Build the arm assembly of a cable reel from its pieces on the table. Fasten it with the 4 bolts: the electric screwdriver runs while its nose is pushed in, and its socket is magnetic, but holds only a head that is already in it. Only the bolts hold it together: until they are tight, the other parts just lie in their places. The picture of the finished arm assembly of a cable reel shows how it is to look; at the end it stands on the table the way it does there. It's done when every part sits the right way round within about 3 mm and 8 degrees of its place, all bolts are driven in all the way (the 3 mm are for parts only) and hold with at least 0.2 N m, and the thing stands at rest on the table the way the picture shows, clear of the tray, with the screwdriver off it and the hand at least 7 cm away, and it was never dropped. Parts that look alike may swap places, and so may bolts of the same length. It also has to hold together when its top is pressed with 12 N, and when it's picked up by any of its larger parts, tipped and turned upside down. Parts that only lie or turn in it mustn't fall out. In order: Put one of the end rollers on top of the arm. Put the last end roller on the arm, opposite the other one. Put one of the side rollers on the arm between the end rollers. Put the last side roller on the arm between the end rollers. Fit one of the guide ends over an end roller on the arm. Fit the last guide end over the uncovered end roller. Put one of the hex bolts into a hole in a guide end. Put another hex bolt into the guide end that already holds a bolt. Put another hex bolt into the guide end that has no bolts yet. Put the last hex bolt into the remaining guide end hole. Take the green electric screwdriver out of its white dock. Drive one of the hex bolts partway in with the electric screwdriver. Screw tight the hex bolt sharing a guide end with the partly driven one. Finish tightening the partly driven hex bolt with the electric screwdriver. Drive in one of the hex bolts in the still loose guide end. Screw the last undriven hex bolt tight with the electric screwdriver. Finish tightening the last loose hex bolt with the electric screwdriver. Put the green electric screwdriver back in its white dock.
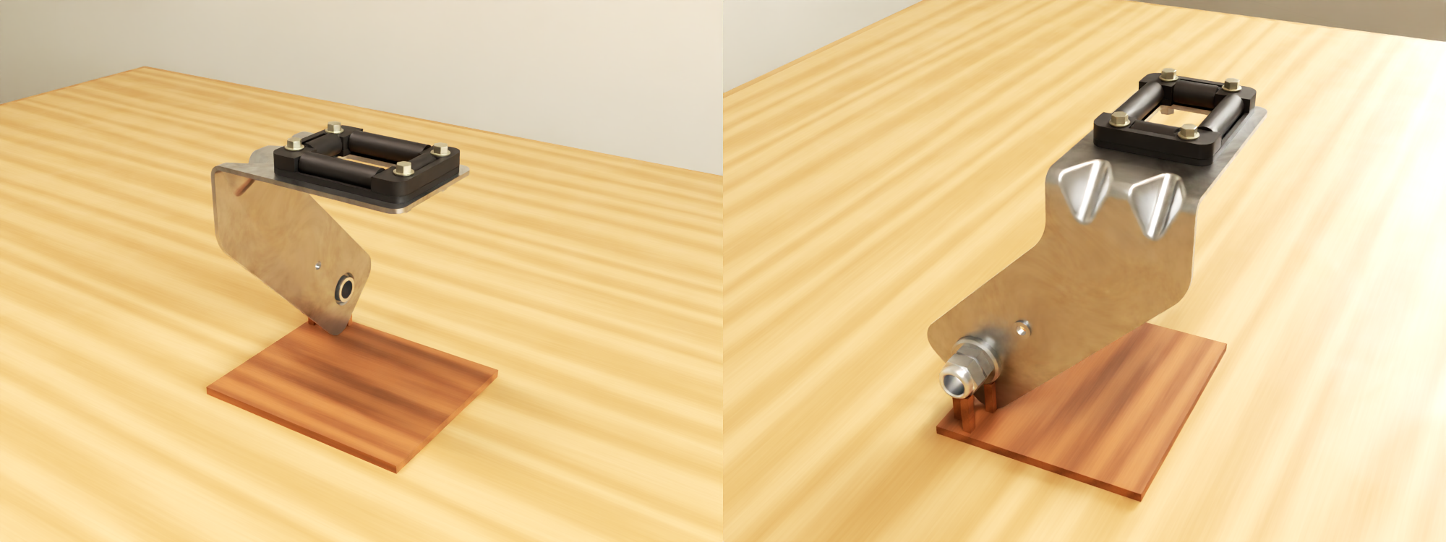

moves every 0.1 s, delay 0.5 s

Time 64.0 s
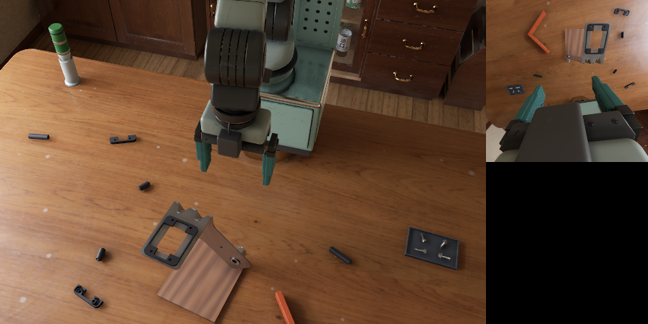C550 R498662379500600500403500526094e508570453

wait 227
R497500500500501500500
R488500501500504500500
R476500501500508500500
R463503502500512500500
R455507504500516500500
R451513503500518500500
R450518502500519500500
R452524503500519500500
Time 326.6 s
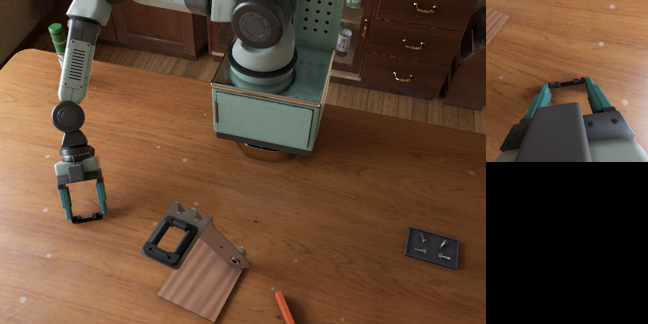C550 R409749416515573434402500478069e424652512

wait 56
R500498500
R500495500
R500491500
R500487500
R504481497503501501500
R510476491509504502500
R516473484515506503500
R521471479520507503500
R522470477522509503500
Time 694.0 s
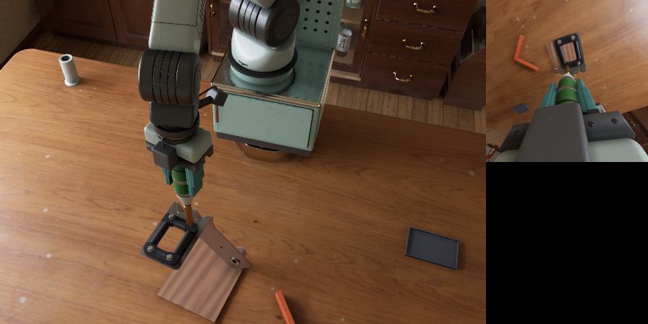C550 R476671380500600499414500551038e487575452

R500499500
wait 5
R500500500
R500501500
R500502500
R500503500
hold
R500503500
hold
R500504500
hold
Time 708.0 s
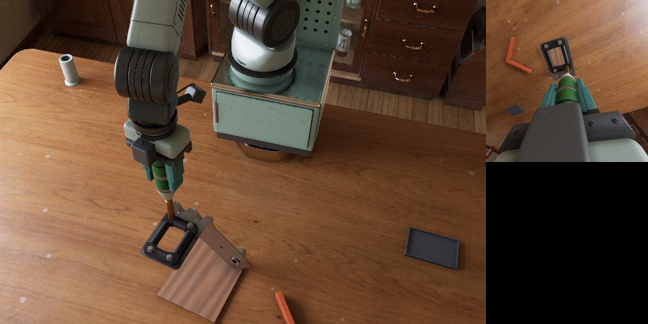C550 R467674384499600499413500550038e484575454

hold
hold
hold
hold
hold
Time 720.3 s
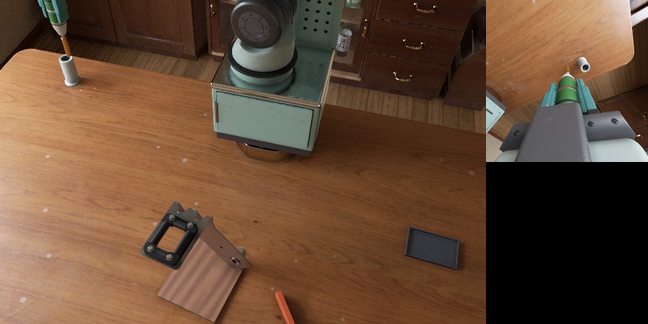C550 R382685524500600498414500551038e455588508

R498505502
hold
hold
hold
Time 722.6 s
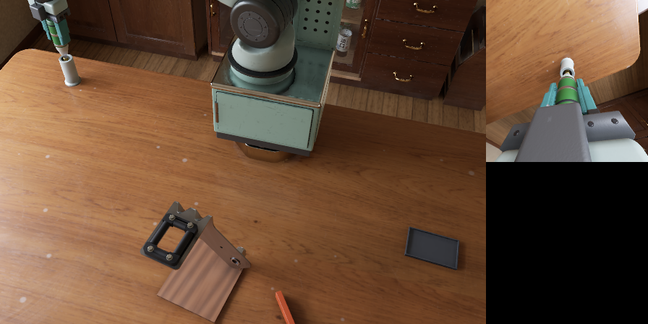C550 R373716538499600499414500551038e439612519

hold
R500501500
R500503500
R500504500
R500504500
R500503500
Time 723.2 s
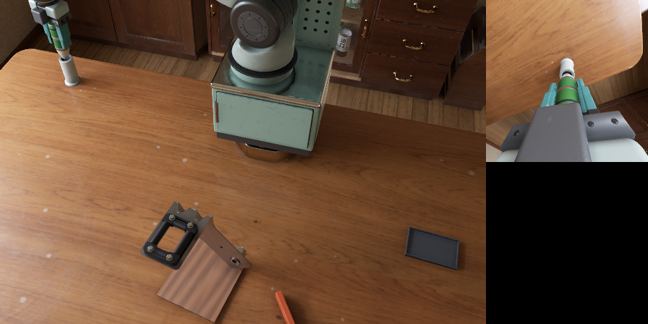C550 R374717538499600499414500551038e439613520

hold
R500501500
R500501500
R500501500
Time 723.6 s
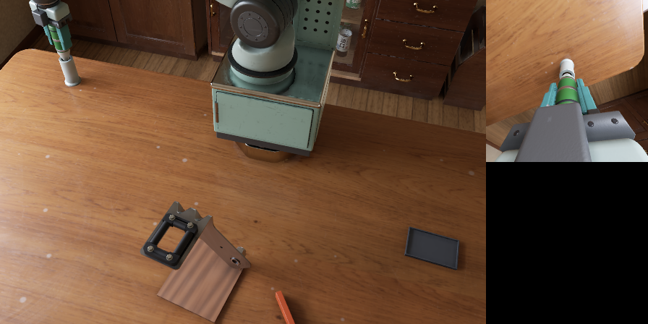C550 R373719538499600499414500551038e438614520

R500500500
R500500500
R500501500
hold
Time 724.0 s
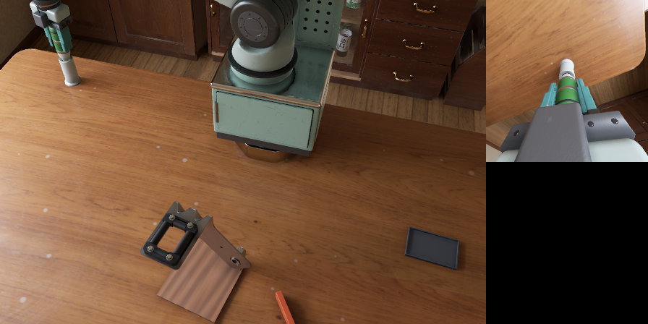C550 R373720538499600499414500551038e438614520

R500501500
R500502500
R500499500
hold
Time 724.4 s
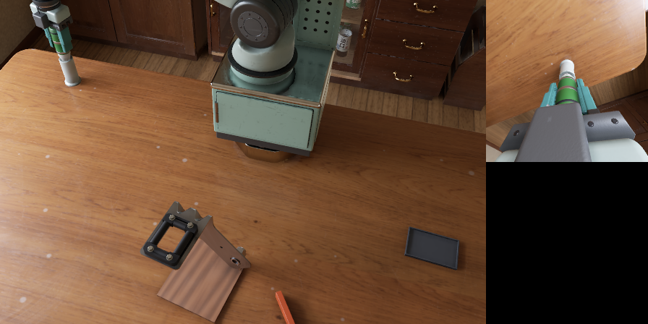C550 R373720538499600499414500551038e438615520

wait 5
R500500500500500500522
hold
hold
hold
hold
R500494500
R500487500
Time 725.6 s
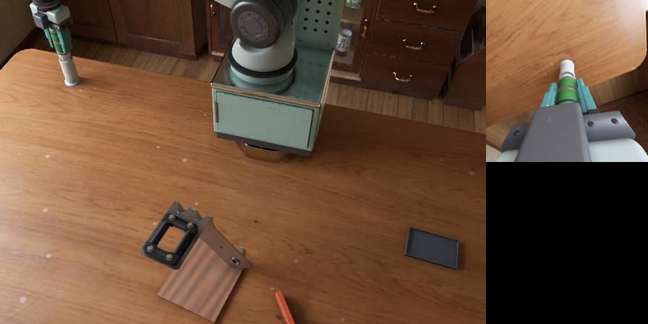C550 R373720538499600499414500551047e438615520

R500477499
R501467499
R501462500
R501463501
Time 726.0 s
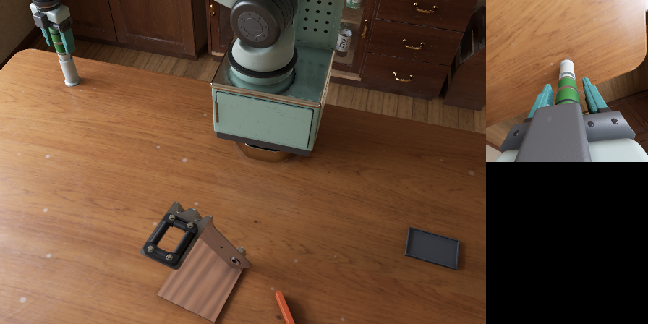C550 R373719538499600499414500551060e438614520

R500467500
R499472500
R499480500
R500487500
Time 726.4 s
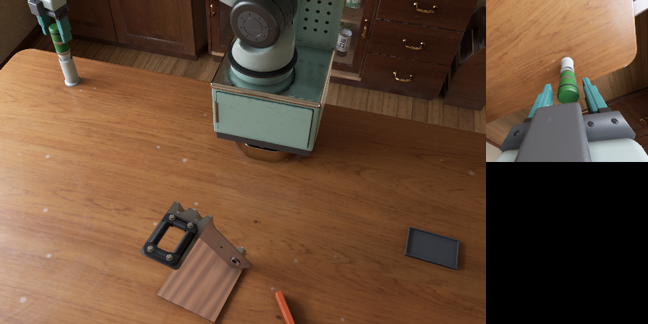C550 R374707538499600499414500551060e442607518

R500494500
R500498501
hold
hold
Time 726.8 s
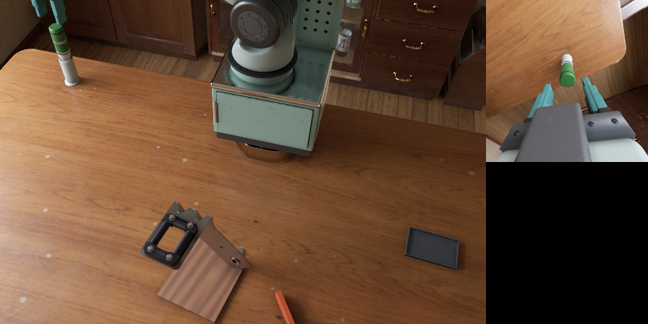C550 R374695538499600499414500551060e444602517

hold
hold
hold
hold
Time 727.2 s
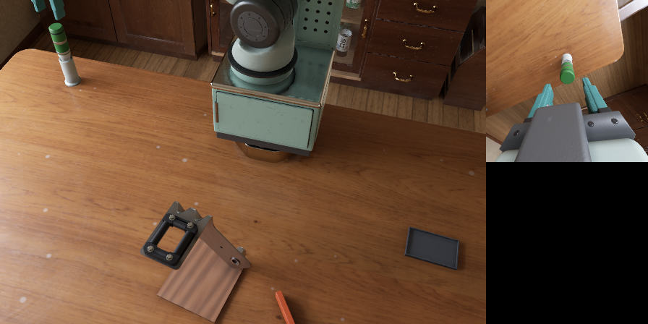C550 R374693538499600499414500551060e445601517

hold
hold
hold
hold
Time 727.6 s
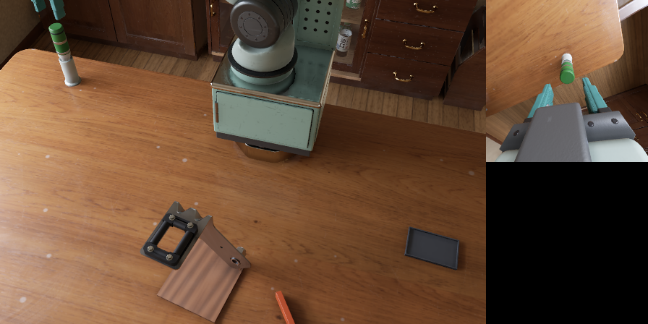C550 R374693538499600499414500551060e445601517

hold
hold
hold
hold
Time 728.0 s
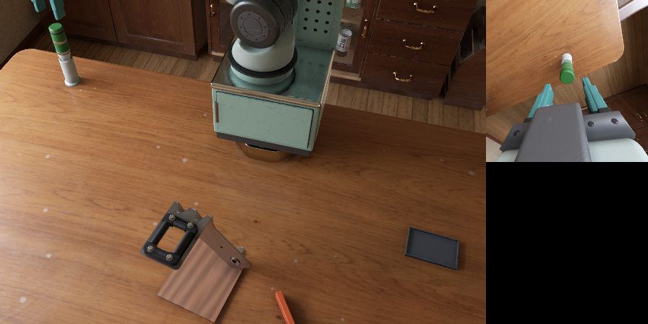C550 R374693538499600499414500551060e445601517

done
